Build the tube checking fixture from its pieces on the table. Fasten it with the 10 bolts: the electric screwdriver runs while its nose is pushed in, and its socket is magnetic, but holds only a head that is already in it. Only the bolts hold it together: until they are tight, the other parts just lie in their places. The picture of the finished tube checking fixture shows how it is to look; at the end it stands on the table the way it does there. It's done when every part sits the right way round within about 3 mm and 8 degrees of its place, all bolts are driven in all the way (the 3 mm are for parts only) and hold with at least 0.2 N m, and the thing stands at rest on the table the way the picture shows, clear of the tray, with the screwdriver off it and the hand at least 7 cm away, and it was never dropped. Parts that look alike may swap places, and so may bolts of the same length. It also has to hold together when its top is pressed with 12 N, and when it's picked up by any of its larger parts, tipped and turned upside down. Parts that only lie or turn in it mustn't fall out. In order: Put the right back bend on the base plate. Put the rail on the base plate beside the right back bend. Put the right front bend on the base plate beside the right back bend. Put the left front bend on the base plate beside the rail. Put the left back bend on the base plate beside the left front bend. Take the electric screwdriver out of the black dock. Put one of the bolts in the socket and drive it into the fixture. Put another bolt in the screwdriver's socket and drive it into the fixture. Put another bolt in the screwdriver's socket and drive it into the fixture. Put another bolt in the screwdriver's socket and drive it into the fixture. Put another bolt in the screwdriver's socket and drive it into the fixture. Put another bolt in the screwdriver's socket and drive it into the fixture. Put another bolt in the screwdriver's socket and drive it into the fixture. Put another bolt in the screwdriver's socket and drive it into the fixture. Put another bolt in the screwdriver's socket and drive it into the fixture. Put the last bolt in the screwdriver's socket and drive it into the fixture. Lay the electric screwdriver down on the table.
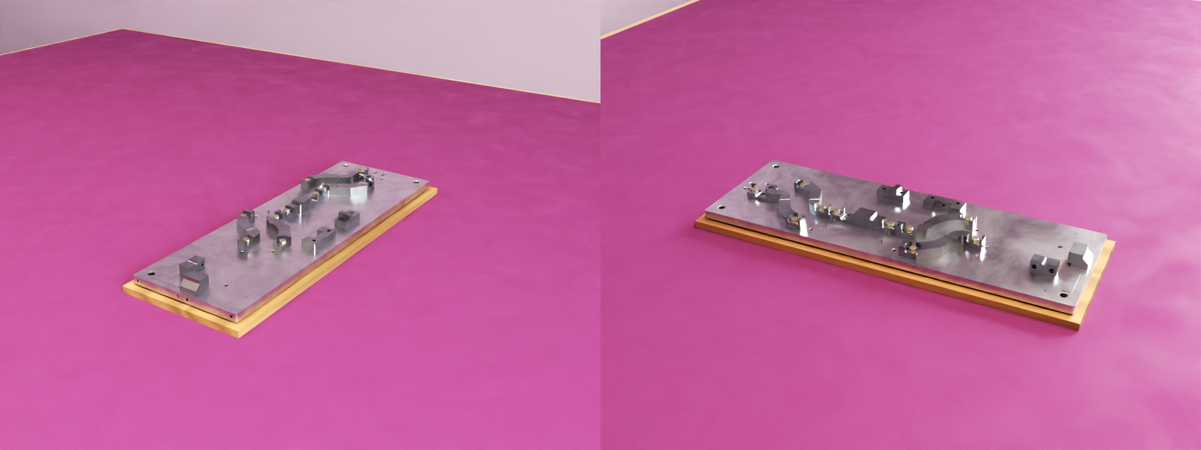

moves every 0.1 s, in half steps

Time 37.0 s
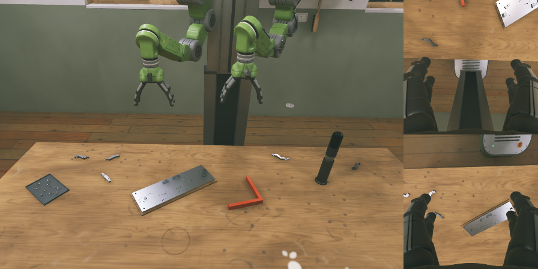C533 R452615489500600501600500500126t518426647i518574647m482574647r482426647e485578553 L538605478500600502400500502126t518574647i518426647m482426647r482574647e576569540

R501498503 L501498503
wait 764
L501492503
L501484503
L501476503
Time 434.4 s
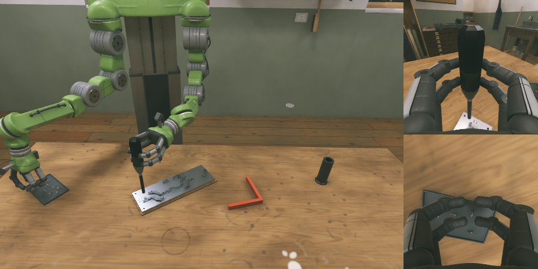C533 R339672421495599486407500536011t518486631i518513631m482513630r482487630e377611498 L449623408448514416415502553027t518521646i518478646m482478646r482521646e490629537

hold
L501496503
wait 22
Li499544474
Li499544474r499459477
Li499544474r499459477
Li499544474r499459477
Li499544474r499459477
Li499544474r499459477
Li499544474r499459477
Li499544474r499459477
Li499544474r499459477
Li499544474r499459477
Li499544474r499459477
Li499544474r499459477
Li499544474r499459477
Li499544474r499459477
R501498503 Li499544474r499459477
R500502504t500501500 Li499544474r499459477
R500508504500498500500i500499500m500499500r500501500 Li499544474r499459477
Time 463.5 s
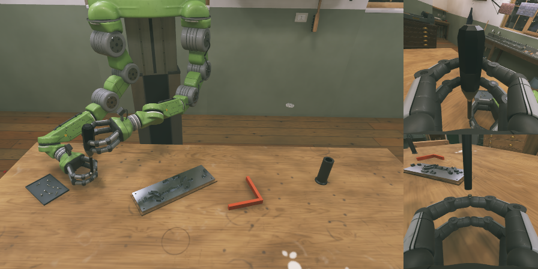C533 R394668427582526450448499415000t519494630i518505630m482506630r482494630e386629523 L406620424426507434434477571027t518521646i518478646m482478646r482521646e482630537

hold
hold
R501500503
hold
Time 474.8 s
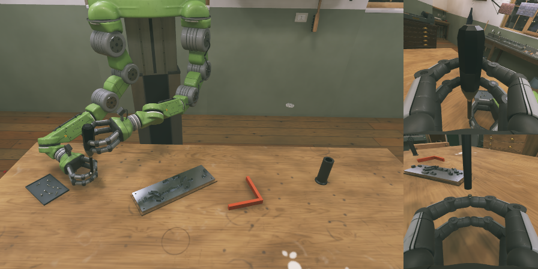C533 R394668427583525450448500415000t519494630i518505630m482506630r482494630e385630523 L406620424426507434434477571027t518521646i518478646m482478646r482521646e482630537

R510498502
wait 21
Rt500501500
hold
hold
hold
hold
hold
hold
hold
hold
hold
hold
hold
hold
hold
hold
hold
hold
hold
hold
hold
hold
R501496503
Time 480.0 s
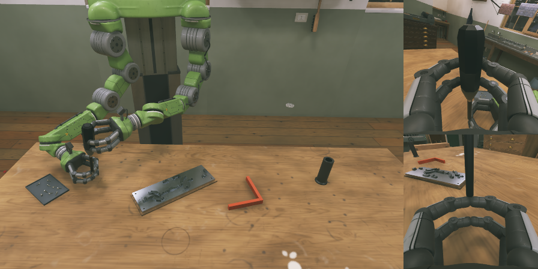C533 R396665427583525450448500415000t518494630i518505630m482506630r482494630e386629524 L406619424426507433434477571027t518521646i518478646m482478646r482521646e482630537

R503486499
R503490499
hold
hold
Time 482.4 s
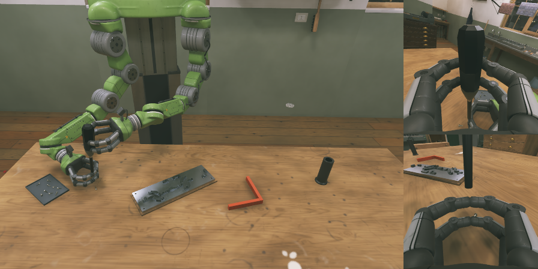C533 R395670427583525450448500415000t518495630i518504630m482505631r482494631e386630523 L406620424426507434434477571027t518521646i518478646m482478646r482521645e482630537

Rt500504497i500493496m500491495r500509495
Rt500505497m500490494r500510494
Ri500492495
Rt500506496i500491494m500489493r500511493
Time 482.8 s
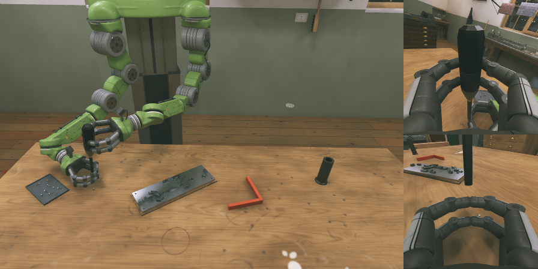C533 R395670427583525450448500415000t518495630i518504630m482505631r482494631e385630523 L406620424426507434434477571027t518521646i518478646m482478646r482521645e482630537

Ri500490494m500488492r500512493
Rt500507496i500489493m500487492r500513492
Rt500507495m500486491r500514491
Rt500508495i500488492
Rt500509494i500487491m500485490r500515490
Ri500486491
Rt500509494i500485490m500484489r500516490
Rt500510493i500485489m500483488r500517489
Ri500484488m500482487r500518488
Rt500511492i500483488m500481487r500518487
Rt500512492i500483487m500481486r500519487
Rt500512491i500482486m500480485r500520486
hold
Rm500480486
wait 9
Lm499543475
hold
hold
hold
Li499544474
Li499544474
Li499544474
Li499544474m499543475
Li499544474m499543475
Li499544474m499543475
Li499544474m499543475
Li499544474m499543475
Li499544474m499543475
Li499544474m499543475
Li499544474m499543475
Li499544474m499543475
Lt501470485i499544474m499543475
Li499544474m499543475
Li499544474m499543475r499459476
Li499544474m499542475r499459476
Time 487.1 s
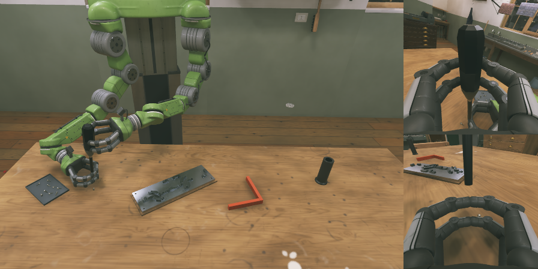C533 R395670427583525450448500415000t518495630i518504630m482505630r482495630e386630523 L406620424426507434434477571027t519521646i518478646m482478646r482521646e482630537

Li499544474m499542475r499459476
Li499544474
Li499544474
Li499544474
Li499544474
hold
hold
hold
hold
hold
hold
hold
hold
hold
hold
Lt500470485
hold
hold
hold
hold
hold
hold
Lr500459477
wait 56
Lr501459477
Li501544474m501543475r501459477
Li501544474m501543475r501459477
Li501544474m501543475r501459477
Li501544474m501543475r501459477
Li501544474m501543475r501459477
Li501544474m501543475r501459477
Li501544474m501543475r501459477
Li501544474m501543475r501459477
Li501544474m501543475r501459477
Li501544474m501543475r501459477
Li501544474m501543475r501459477
Lt499470485i501544474m501543475r501459477
Li501544474m501543475r501459477
Li501544473m501543475r501459477
Li501544474m501543475r501459477
Lt501470485i501544474m501543475r501459477
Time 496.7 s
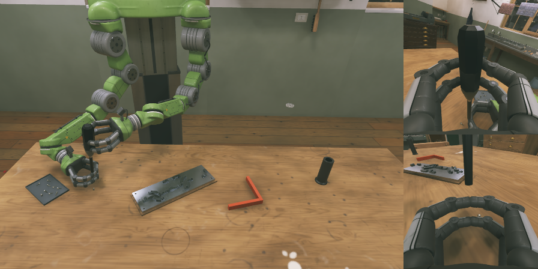C533 R395670427583525450448500415000t518495630i518504630m482505630r482495630e386630523 L406620424426507434434477571027t518521646i518478646m482478646r482521646e482630537

Li501544474m501543475r501459477
Li501544474m501543475r501459477
Lm501543475r501459477
Lm501543475r501459477
Lm501543475r501459477
Lm501543475r501459477
Lm501543475r501459477
Lm501543475r501459477
Li501544473m501543475r501459477
Li501544473m501543475r501459477
Lm501543475r501459477
Lm501543475r501459477
Li501544474m501543475r501459477
Li501544474m501543475r501459477
Li501544473m501543475r501459477
Li501544473m501543475r501459477
Li501544473m501543475r501459477
Lm501543475r501459477
Lm501543475r501459477
Lt500470485m501543475r501459477
Li501544473m501543475r501459477
Li501544473m501543475r501459477
Li501544473m501543475r501459477
Li501544473m501543475r501459477
Li501544473m501543475r501459477
Li501544473m501543475r501459477
Li501544473m501543475r501459477
Li501544473m501543475r501459477
Li501544473m501543475r501459477
Li501544473m501543475r501459477
Li501544473m501543475r501459477
Li501544473m501543475r501459477
Li501544473m501543475r501459477
Li501544473m501543475r501459477
Li501544473m501543475r501459477
Li501544473m501543475r501459477
Li501544473m501543475r501459477
Li501544473m501543475r501459477
Li501544473m501543475r501459477
Li501544473m501543475r501459477
Li501544473m501543475r501459477
Li501544473m501543475r501459477
Li501544473m501543475r501459477
Li501544473m501543475r501459477
Li501544473m501543475r501459477
Li501544473m501543475r501459477
Li501544473m501543475r501459477
Li501544473m501543475r501459477
Li501544473m501543475r501459477
Li501544473m501543475r501459477
Li501544473m501543475r501459477
Li501544473m501543475r501459477
Li501544473m501543475r501459477
Li501544473m501543475r501459477
Li501544473m501543475r501459477
Li501544473m501543475r501459477
Li501544473m501543475r501459477
Li501544473m501543475r501459477
Li501544473m501543475r501459477
Li501544473m501543475r501459477
Li501544474m501543475r501459478
Li501544474m501543475r501459478
Li501544473m501543475r501459477
Li501544473m501543475r501459477
Li501544473m501543475r501459477
Li501544473m501543475r501459477
Li501544474m501543475r501459477
Li501544474m501543475r501459477
Li501544473m501543475r501459477
Li501544473m501543475r501459477
Li501544473m501543475r501459477
Li501544474m501543475r501459477
Li501544474m501543475r501459477
Li501544473m501543475r501459477
Li501544473m501543475r501459477
Li501544473m501543475r501459477
Li501544474m501543475r501459477
Li501544474m501543475r501459477
Li501544473m501543475r501459477
Li501544473m501543475r501459477
Li501544473m501543475r501459477
Li501544474m501543475r501459477
Li501544474m501543475r501459477
Li501544474m501543475r501459477
Li501544473m501543475r501459477
Li501544473m501543475r501459477
Li501544473m501543475r501459477
Li501544474m501543475r501459477
Li501544474m501543475r501459477
Li501544474m501543475r501459477
Li501544473m501543475r501459477
Li501544473m501543475r501459477
Li501544473m501543475r501459477
Li501544474m501543475r501459477
Li501544474m501543475r501459477
Li501544474m501543475r501459477
Li501544473m501543475r501459477
Li501544473m501543475r501459477
Li501544473m501543475r501459477
Li501544474m501543475r501459477
Li501544474m501543475r501459477
Li501544474m501543475r501459477
Li501544473m501543475r501459477
Li501544473m501543475r501459477
Li501544474m501543475r501459477
Li501544474m501543475r501459477
Li501544474m501543475r501459477
Li501544473m501543475r501459477
Li501544473m501543475r501459477
Li501544474m501543475r501459477
Li501544474m501543475r501459477
Li501544474m501543475r501459477
Li501544474m501543475r501459477
Li501544474m501543475r501459477
Li501544474m501543475r501459477
Li501544474m501543475r501459477
Li501544474m501543475r501459477
Li501544474m501543475r501459477
Li501544474m501543475r501459477
Li501544474m501543475r501459477
Li501544474m501543475r501459477
Li501544474m501543475r501459477
Li501544474m501543475r501459477
Li501544474m501543475r501459477
Li501544474m501543475r501459477
Li501544474m501543475r501459477
Li501544474m501543475r501459477
Li501544474m501543475r501459477
Li501544474m501543475r501459477
Li501544474m501543475r501459477
Li501544474m501543475r501459477
Li501544474m501543475r501459477
Li501544474m501543475r501459477
Li501544474m501543475r501459477
Li501544474m501543475r501459477
Li501544474m501543475r501459477
Li501544474m501543475r501459477
Li501544474m501543475r501459477
Li501544474m501543475r501459477
Li501544474m501543475r501459477
Li501544474m501543475r501459477
Li501544474m501543475r501459477
Li501544474m501543475r501459477
Li501544474m501543475r501459477
Li501544474m501543475r501459477
Li501544474m501543475r501459477
Li501544474m501543475r501459477
Li501544474m501543475r501459477
Li501544474m501543475r501459477
Li501544474m501543475r501459477
Li501544474m501543475r501459477
Li501544474m501543475r501459477
Li501544474m501543475r501459477
Li501544474m501543475r501459477
Li501544474m501543475r501459477
Li501544474m501543475r501459477
Li501544474m501543475r501459477
Li501544474m501543475r501459477
Li501544474m501543475r501459477
Li501544474m501543475r501459477
Li501544474m501543475r501459477
Li501544474m501543475r501459477
Li501544474m501543475r501459477
Li501544474m501543475r501459477
Li501544474m501543475r501459477
Li501544474m501543475r501459477
Li501544474m501543475r501459477
Li501544474m501543475r501459477
Li501544474m501543475r501459477
Li501544474m501543475r501459477
Li501544474m501543475r501459477
Li501544474m501543475r501459477
Li501544474m501543475r501459477
Li501544474m501543475r501459477
Li501544474m501543475r501459477
Li501544474m501543475r501459477
Li501544474m501543475r501459477
Li501544474m501543475r501459477
Li501544474m501543475r501459477
Li501544474m501543475r501459477
Li501544474m501543475r501459477
Li501544474m501543475r501459477
Li501544474m501543475r501459477
Li501544474m501543475r501459477
Li501544474m501543475r501459477
Li501544474m501543475r501459477
Li501544474m501543475r501459477
Li501544474m501543475r501459477
Li501544474m501543475r501459477
Li501544474m501543475r501459477
Li501544474m501543475r501459477
Li501544474m501543475r501459477
Li501544474m501543475r501459477
Li501544474m501543475r501459477
Li501544474m501543475r501459477
Li501544474m501543475r501459477
Li501544474m501543475r501459477
Li501544474m501543475r501459477
Li501544474m501543475r501459477
Li501544474m501543475r501459477
Li501544474m501543475r501459477
Li501544474m501543475r501459477
Li501544474m501543475r501459477
Rt500511492i500484488m500482487r500518488 Li501544474m501543475r501459477
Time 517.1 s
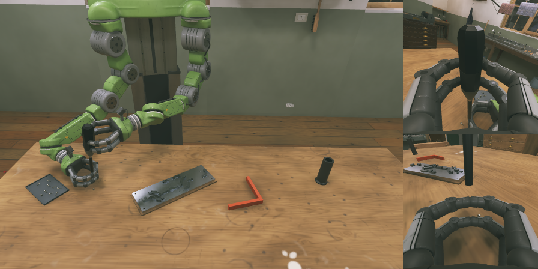C533 R395670427583525450448500415000t518496630i518504630m482505630r482495630e386630523 L406620424426507434434477571027t518521646i518478646m482478646r482521646e482630537

R501498503505500502500t500510493m500482488 L509496500i501544474m501543475r501459477
R501496503512502508500t500511492i500483487m500482487 L520498496499496497500i501544474m501543475r501459477
R501496503524504515500t500508494i500487491m500486490r500514491 L535498490498494495500i501544474m501543475r501459477
R501496503534506522500t500503498i500495496m500494496r500506496 L551498486496492494500i501544474m501543475r501459477
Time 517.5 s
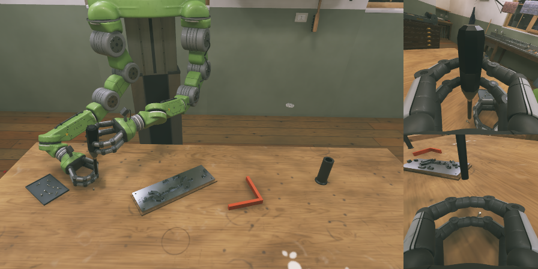C533 R395671427579538452446507416000t518495630i518504630m482505630r482495630e386629523 L411620422428509431431479570027t518521646i518478646m482478646r482521646e483630537

R502494501543510531500t500494500i500506500m500505500r500495500 L565498479495490491500i501544474m501543475r501459477
R504494502550514536500t500497500i500503500m500502500r500498500 L575502475494486489500i501544474m501543475r501459477
R503494499553518537500t500493501i500508501m500506500r500494500 L581502471493486486500i501544474m501543475r501459477
R501494498554520540500t500498500i500504501m500503500r500498500e507472475 L581502471493486486500i501544474m501543475r501459477
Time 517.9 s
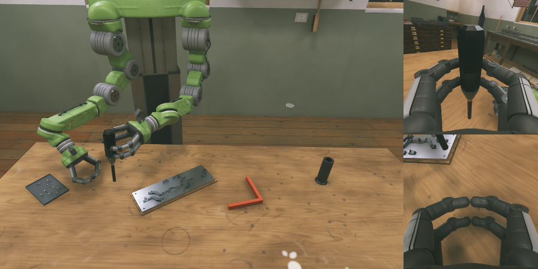C533 R394671428559573465434520428003t518490630i518509630m482509631r482491630e389622523 L428621416436512424424489564027t518521646i518478646m482478646r482521646e486630538

R501494498551522543500t500495500i500506500m500505500r500495500e509482467 L579500470492484488500i501544474m501543475r501459477
R503496499549524547500t500499500i500502500m500502500r500498500e510486458 L577502471494484489500i501544474m501543475r501459477
R503496497546526548500t500497500i500503500m500503500r500496500 L569500474494486489500i501544474m501543475r501459477
R503498497541528545500 L560498479495490491500i501544474m501543475r501459477
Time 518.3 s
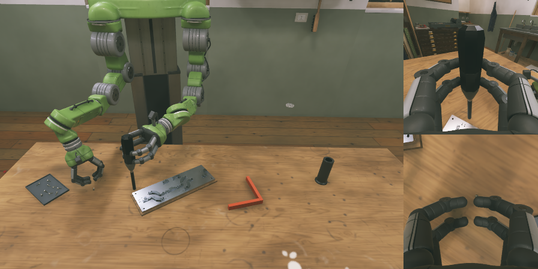C533 R393672428526596488416516449009t518487630i518513630m482512631r482487630e391618514 L444622410445514418417498556027t518521646i518478646m482478646r482521646e488630537

R504504500534526542500m500502500e519482449 L544498485496492494500i501544474m501543475r501459477
R504510500525520536500 L530498492497494497500i501544474m501543475r501459477e503496497
R502514501519514526500 L516498499i501544474m501543475r501459477
R501516503510508516500 Li501544474m501543475r501459477
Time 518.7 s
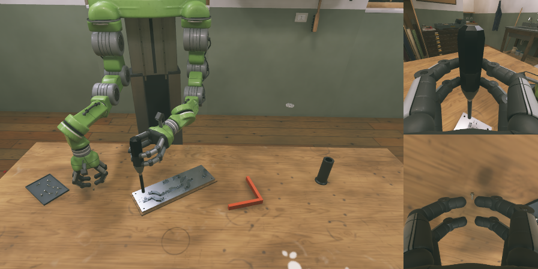C533 R393674429501600503407503463011t518486630i518514631m482514631r482486630e395614505 L449622408448514416415501553027t518521646i518478646m482478646r482521646e490630537

R500518504505504509500 L500498504498500499500i501544474m501543475r501459477
R501512503 Li501544474m501543475r501459477
R501506503 L499496502500500500500i501544474m501543475r501459477
Li501544474m501543475r501459477
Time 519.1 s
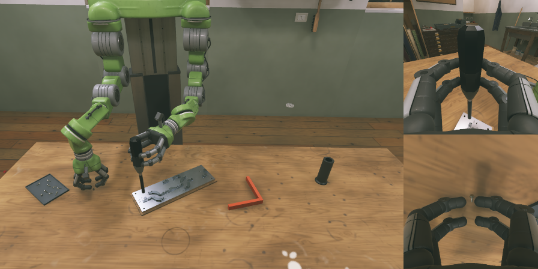C533 R393677429499600504407501464011t518486630i518514631m482514631r482486630e396615504 L449622408448514416415502553027t518521646i518478646m482478646r482521646e490630537

L501496503i501544474m501543475r501459477
Li501544474m501543475r501459477
Li501544474m501543475r501459477
Li501544474m501543475r501459477
Li501544474m501543475r501459477
Li501544474m501543475r501459477
Li501544474m501543475r501459477
Li501544474m501543475r501459477
Li501544474m501543475r501459477
Li501544474m501543475r501459477
Li501544474m501543475r501459477
Li501544474m501543475r501459477
Li501544474m501543475r501459477
Li501544474m501543475r501459477
Li501544474m501543475r501459477
Li501544474m501543475r501459477
Li501544474m501543475r501459477
Li501544474m501543475r501459477
Li501544474m501543475r501459477
Li501544474m501543475r501459477
Li501544474m501543475r501459477
Li501544474m501543475r501459477
Li501544474m501543475r501459477
Li501544474m501543475r501459477
Li501544474m501543475r501459477
Li501544474m501543475r501459477
Li501544474m501543475r501459477
Li501544474m501543475r501459477
Li501544474m501543475r501459477
Li501544474m501543475r501459477
Li501544474m501543475r501459477
Li501544474m501543475r501459477
Li501544474m501543475r501459477
Li501544474m501543475r501459477
Li501544474m501543475r501459477
Lt500471486i501544474m501543475r501459477
Li501544474m501543475r501459477
Li501544474m501543475r501459477
Li501544474m501543475r501459477
Li501544474m501543475r501459477
Li501544474m501543475r501459477
Li501544474m501543475r501459477
Li501544474m501543475r501459477
Li501544474m501543475r501459477
Li501544474m501543475r501459477
Li501544474m501543475r501459477
Li501544474m501543475r501459477
Li501544474m501543475r501459477
Li501544474m501543475r501459477
Li501544474m501543475r501459477
Li501544474m501543475r501459477
Li501544474m501543475r501459477
Li501544474m501543475r501459477
Li501544474m501543475r501459477
Li501544474m501543475r501459477
Li501544474m501543475r501459477
Li501544474m501543475r501459477
Li501544474m501543475r501459477
Li501544474m501543475r501459477
Rr500501500 Li501544474m501543475r501459477
R499500502 Li501544474m501543475r501459477
R498500504t500501500m500499500 Li501544474m501543475r501459477
R498502505 Li501544474m501543475r501459477
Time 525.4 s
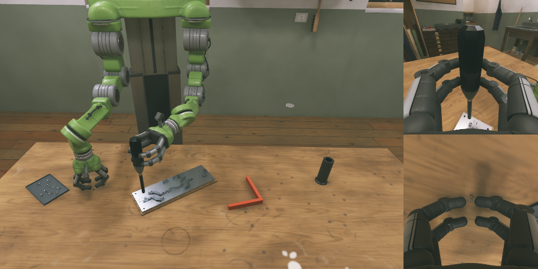C533 R392677429499600504407501463011t518486630i518514631m482514631r482486630e396615504 L449622408448514416415501553027t518521646i518478646m482478646r482521646e490630537

R498506505i500499500r500501500 Li501544474m501543475r501459477
R498508504t500501500i500497499m500497499r500503499 Li501544474m501543475r501459477
R501508503i500499500m500499500r500501500 Li501544474m501543475r501459477
R501506503 Li501544474m501543475r501459477
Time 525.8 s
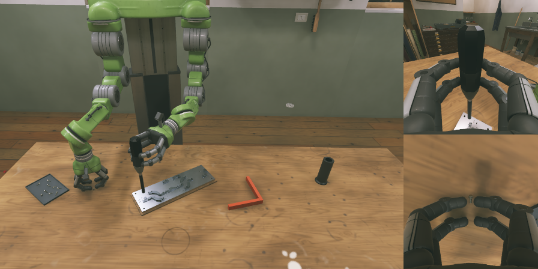C533 R392679430499600504407501464008t518488630i518512630m482512630r482488630e396616504 L449622408448514416415501553027t518521646i518478646m482478646r482521646e490630537

R501504503r500499501 Li501544474m501543475r501459477
R501502503m500501500 Li501544474m501543475r501459477
Li501544474m501543475r501459477
Li501544474m501543475r501459477
Rt500499501 Li501544474m501543475r501459477
Ri500501501 Li501544474m501543475r501459477
Li501544474m501543475r501459477
Li501544474m501543475r501459477
Li501544474m501543475r501459477
Li501544474m501543475r501459477
Li501544474m501543475r501459477
Li501544474m501543475r501459477
Rt500498501i500502501 Li501544474m501543475r501459477
Li501544474m501543475r501459477
Li501544474m501543475r501459477
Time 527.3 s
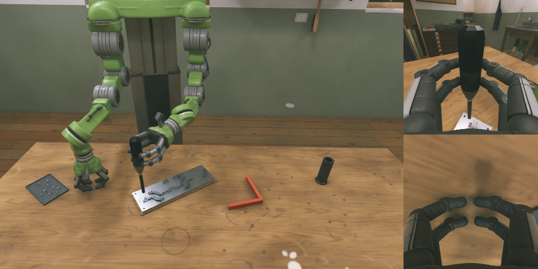C533 R392680430499600504407501463010t518487631i518513631m482513630r482487631e396616505 L449622408448514416415501553027t518521646i518478646m482478646r482521646e490630537

Li501544474m501543475r501458477
Li501544474m501543475r501458477
Li501544474m501543475r501459477
Li501544474m501543475r501458477
Li501544474m501543475r501458477
Rt500499502i500501502 Li501544474m501543475r501458477
Li501544474m501543475r501458477
Li501544474m501543475r501458477
Li501544474m501543475r501458477
Ri500502501 Li501544474m501543475r501458476
Li501544474m501543475r501458476
Rt500504500i500495500m500496500r500505500 Li501544474m501543475r501458477
Rt500505500m500495500 Li501544474m501543475r501458477
R499502502i500494500r500505500 Li501544474m501543475r501458477
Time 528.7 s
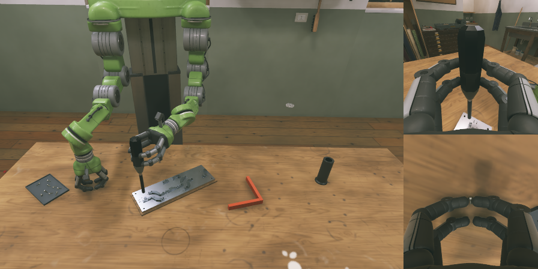C533 R392680430499600504407501463002t518491631i518509631m482510630r482491631e396616505 L449622408448514416415501553027t518521646i518478646m482478646r482521646e490630537

Rt500504500i500495500m500495500r500505500 Li501544474m501543475r501458476
Rt500501500i500496500m500495500r500504500 Li501544474m501543475r501458476
Rt500501499i500497498m500498499r500503498 Li501544474m501543475r501458476
R501500503t500502498i500495497m500496497r500504497 Li501544474m501543475r501458477
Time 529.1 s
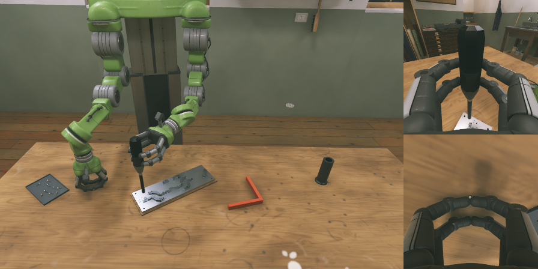C533 R392680429499600504407501463000t518492630i518507631m482507631r482494631e396616505 L449622408448514416415501553027t518521646i518478646m482478646r482521646e490630537

R501498503i500496497 Li501544474m501543475r501458477
R501492503t500504498i500495497m500495497r500505497 Li501544474m501543475r501458476
R501486503i500495498r500506497 Li501544474m501543475r501458476
R499484502i500494497m500494497 Li501544474m501543475r501458476
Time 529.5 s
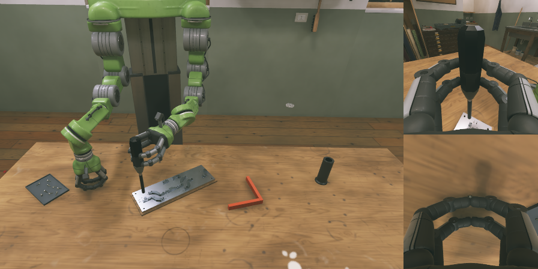C533 R392678430499600504407501463000t518493630i518506630m482506630r482494630e396616505 L449622408448514416415501553027t518521646i518478646m482478646r482521646e490630537

R499488502t500504498i500493496r500507496 Li501544474m501543475r501458476
Ri500492496m500492496r500508496 Li501544474m501543475r501458476
R501496503t500505497i500491495r500508495 Li501544474m501543475r501458476
Rt500504498i500493496m500493497r500507496 Li501544474m501543475r501458476
Rt500503499i500495498m500495498r500505498 Li501544474m501543475r501458476
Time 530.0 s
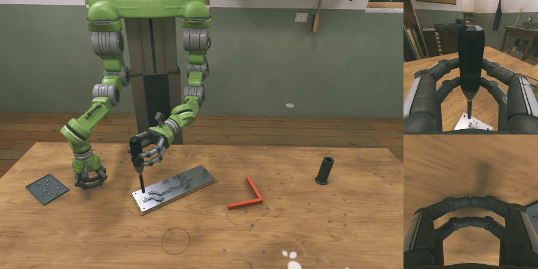C533 R392677430499600504407501463000t518493630i518505631m482506630r482494630e396615505 L449622408448514416415501553027t518521646i518478646m482478646r482521646e490630537

Ri500495497 Li501544474m501543475r501458476
Rt500503498r500505497 Li501544474m501543475r501458476
Li501544474m501543475r501458476
Li501544474m501543475r501458476
Li501544474m501543475r501458476
Li501544474m501543475r501458476
Li501544474m501543475r501458476
Li501544474m501543475r501458476
Li501544474m501543475r501458476
Li501544474m501543475r501458476
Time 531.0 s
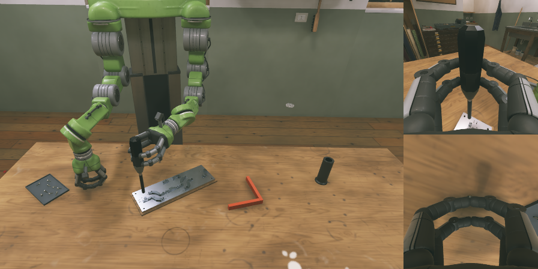C533 R392677430499600504407501463000t518494630i518505630m482506630r482495630e396615505 L449622408448514416415501553027t518521646i518478646m482478646r482521646e490630537

Li501544474m501543475r501458476
Li501544474m501543475r501458476
Li501544474m501543475r501458476
Li501544474m501543475r501458476
Li501544474m501543475r501458476
Li501544474m501543475r501458476
Li501544474m501543475r501458476
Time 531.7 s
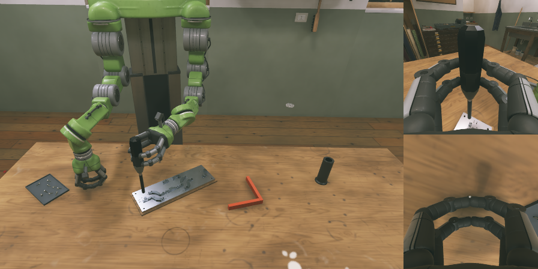C533 R392677430499600504407501463000t518494630i518505630m482506630r482495630e396615505 L449622408448514416415501553027t518521646i518478646m482478646r482521646e490630537

Li501544474m501543475r501458476
Li501544474m501543475r501458476
Li501544474m501543475r501458476
Li501544474m501543475r501458476
Li501544474m501543475r501458476
Li501544474m501543475r501458476
Li501544474m501543475r501458476
Li501544474m501543475r501458476
R500496500499500497500 L493496506i501544474m501543475r501458476
R499496502495498496500 L484494510501502503500i501544474m501543475r501458476
R501496503493496492500 L472490514502506505500i501544474m501543475r501458476
R500496504492494488500 L461486517504508506500i501544474m501543475r501458476
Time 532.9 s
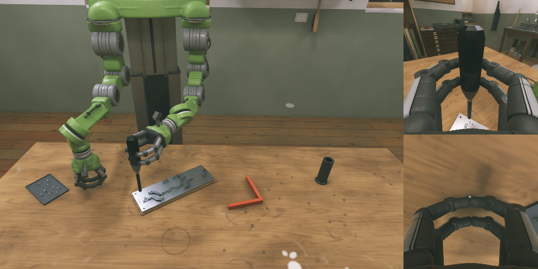C533 R392677429503600502408503462000t518494630i518505630m482506630r482495630e395615506 L446622409446514417416499555027t518521646i518478646m482478646r482521646e489630537

R498494504490490484500 L445484523505510509500i501544474m501543475r501458476
R498494504485488480500 L432484528506512511500i501544474m501543475r501458476
R499492502482486476500t500502499 L423482533506514511500i501544474m501543475r501458476
R498492504480486476500 L416480539505516513500i501544474m501543475r501458476
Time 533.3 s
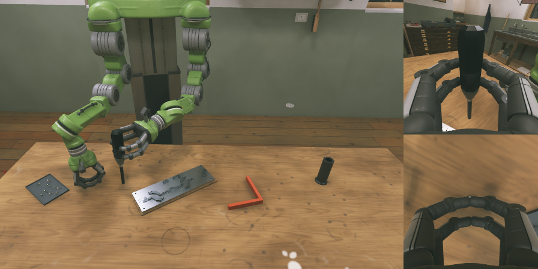C533 R392676429517598493412512454000t518494630i518505630m482506630r482495630e393617511 L431618414438513422421491561027t518521646i518478646m482478646r482521646e487629537

R500494504479486475500e489522528 L415482538507516514500i501544474m501543475r501458476
R502494505477486474500 L418484535507516514500i501544474m501543475r501458476
R501492503476486476500 L429490529504514511500i501544474m501543475r501458476
R499490502476486476500 L443494524502510510500i501544474m501543475r501458476
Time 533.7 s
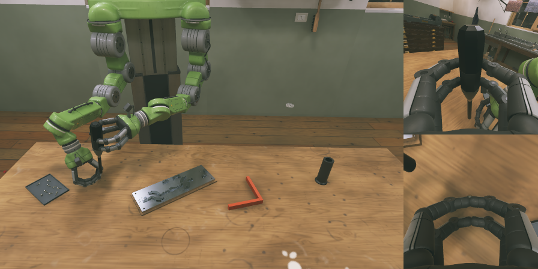C533 R393675429537591479421519442000t518494630i518505630m482506630r482495630e391621517 L413616421429509430430481569027t518521646i518478646m482478646r482521646e483629536

R501492503476486476500 L460502521503508508500i501544474m501543475r501458476
R500494504475488478500 L472506518502506505500i501544474m501543475r501458476
R500494504474488479500 L484508510500504504500i501544474m501543475r501458476
R501492503472488479500t500503498i500495497m500494497r500506497 L493506506i501544474m501543475r501458476
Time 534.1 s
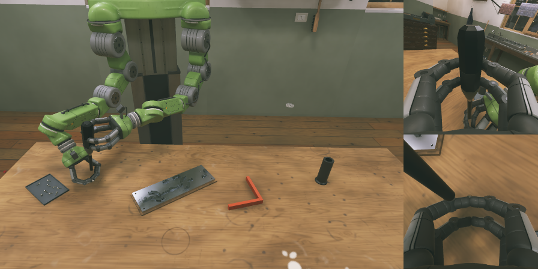C533 R393673428554578468431520431000t518494630i518505630m482506630r482495630e389624521 L406618424426507433434477571027t518521646i518478646m482478646r482521646e482630536

R501494503472488479500t500504498i500494496m500493496r500507496 L501506503i501544474m501543475r501458476
R501494503472490479500i500493496r500508496 L504504502i501544474m501543475r501458476
R501494503472490479500t500505497i500492495m500492495r500508495 Li501544474m501543475r501458476
R500494504472490479500m500491495r500509495 L501498503i501544474m501543475r501458476
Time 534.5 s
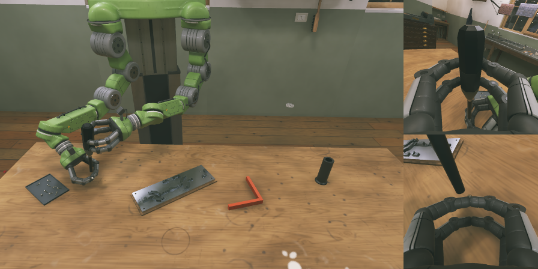C533 R394671428568561459440515422000t518494630i518505630m482506630r482495630e388628524 L406619424425507434434477572027t518521646i518478646m482478646r482521646e482630536

R500494504472492480500i500491494 Li501544474m501543475r501458476
R503494503470494480500 Li501544474m501543475r501458476
R504494502472494480500r500510494 Li501544474m501543475r501458476
R501496503474496484500 Li501544474m501543475r501458476
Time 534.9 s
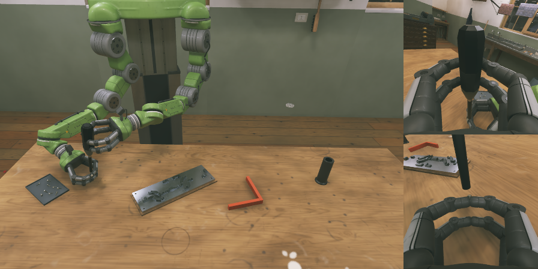C533 R394669427578540452446507416000t518494630i518505630m482506630r482495630e387631524 L405619424425507434434477572027t518521646i518478646m482478646r482521646e482630536

R501496503479496488500 Li501544474m501543475r501458476
R503496503483496490500 Li501544474m501543475r501458476
R503496503488498492500 Li501544474m501543475r501458476
R501496503492500494500 Li501544474m501543475r501458476
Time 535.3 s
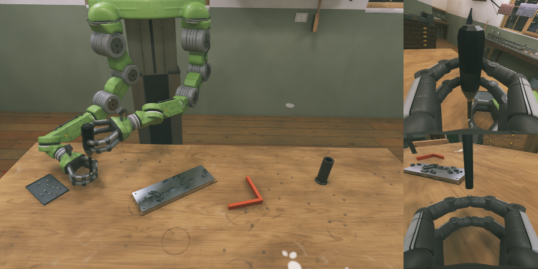C533 R395668427582527450448500415000t518494630i518505630m482506630r482495630e386633524 L405619424425507434434477572027t518521646i518478646m482478646r482521646e482630536

Li501544474m501543475r501458476
R502498501498500499500 Li501544474m501543475r501458476
Li501544474m501543475r501458476
R501498503 Li501544474m501543475r501458476
Li501544474m501543475r501458476
Li501544474m501543475r501458476
